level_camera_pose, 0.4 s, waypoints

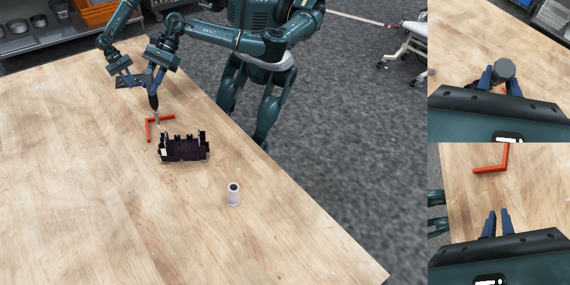R -369 796 1063, 48 80 -36, -82 26 -51, 13. L -207 567 748, -43 70 -57, -80 0 60, 29. Base. Camera 1654, 0 75 67, 100 0 0
R408699516548580464418526449013 L448642437457570443420500560029 B500500500

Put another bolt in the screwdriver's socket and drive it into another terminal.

R393704536526595480406520471013 L451645427457570444420499560000
